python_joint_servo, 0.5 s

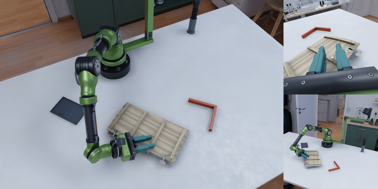R joints 36 65 11 72 25 110 8, 494 -49 78, 16 97 -19, 99 -17 -1, 26. Camera 854 -260 967, -53 26 -81, 45 90 0
arm.servo_j([0.629, 1.140, 0.190, 1.249, 0.429, 1.917, 0.145])
arm.gripper.move(0.026)

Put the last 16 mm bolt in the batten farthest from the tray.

arm.servo_j([0.617, 1.050, 0.145, 1.314, 0.419, 1.860, 0.177])
